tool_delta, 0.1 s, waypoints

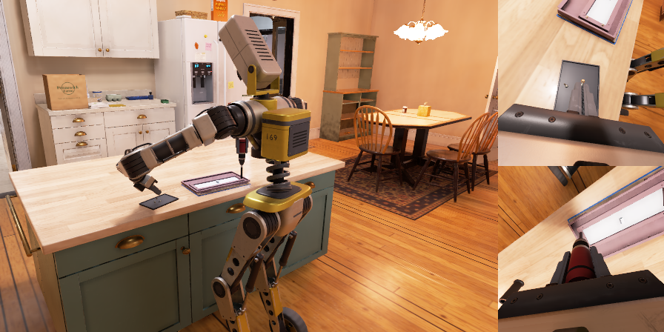R -27 450 1700, 0 100 0, -93 0 -36, 35. L -394 569 1412, 43 74 52, 77 0 -64, 2. Base. Camera 620, 1 30 95, 100 -2 0

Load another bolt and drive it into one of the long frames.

R502502481500501500465 L499501499500499500499 B500500500
